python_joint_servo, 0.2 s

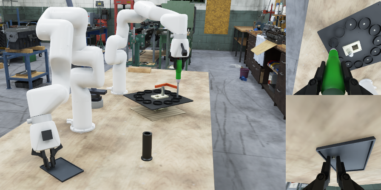R joints -90 6 6 151 75 14 69, 95 -721 32, 29 -29 -91, 71 70 0, 12. L joints 22 11 13 95 -3 75 -33, 506 38 288, 2 0 -100, -93 -37 -1, 34. Camera 630 -1581 596, -19 94 -29, 98 21 2
right.servo_j([-1.564, 0.110, 0.105, 2.631, 1.316, 0.253, 1.200])
right.gripper.move(0.012)
left.servo_j([0.385, 0.184, 0.222, 1.651, -0.050, 1.303, -0.582])
left.gripper.move(0.034)

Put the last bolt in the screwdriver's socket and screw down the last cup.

right.servo_j([-1.564, 0.114, 0.105, 2.629, 1.324, 0.252, 1.193])
right.gripper.move(0.000)
left.servo_j([0.386, 0.194, 0.223, 1.637, -0.051, 1.316, -0.580])
left.gripper.move(0.000)
